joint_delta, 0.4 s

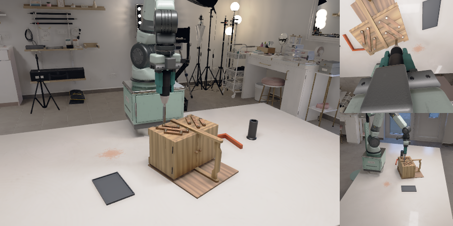R joints -28 10 -37 127 9 45 -23, 342 -67 309, 0 0 -100, 13 -99 0, 35. Camera 1160 -374 549, -87 35 -35, 37 93 2

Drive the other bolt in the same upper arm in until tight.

R500497500508499494501465
